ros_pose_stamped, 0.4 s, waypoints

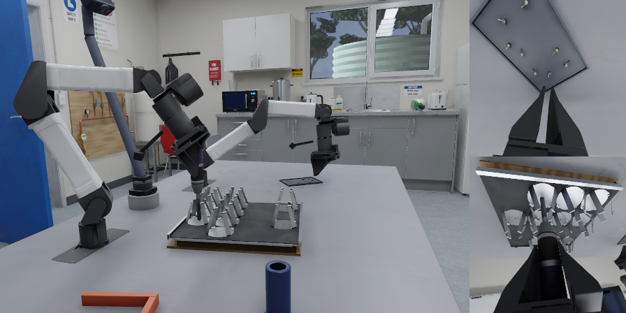R 268 -157 161, 48 25 -84, -47 88 0, 33. L 502 459 38, 8 -2 -100, 23 97 -1, 10. Camera 672 -941 344, -34 93 -16, 94 34 -3
right_pose: {position: {x: 0.2675, y: -0.1574, z: 0.1608}, orientation: {x: -0.232, y: 0.930, z: 0.068, w: 0.276}}
right_gripper: {position: 0.0329}
left_pose: {position: {x: 0.5019, y: 0.4585, z: 0.0383}, orientation: {x: 0.115, y: 0.992, z: -0.008, w: 0.040}}
left_gripper: {position: 0.0102}

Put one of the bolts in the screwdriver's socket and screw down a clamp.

right_pose: {position: {x: 0.2677, y: -0.1575, z: 0.1589}, orientation: {x: -0.231, y: 0.931, z: 0.068, w: 0.276}}
right_gripper: {position: 0.0229}
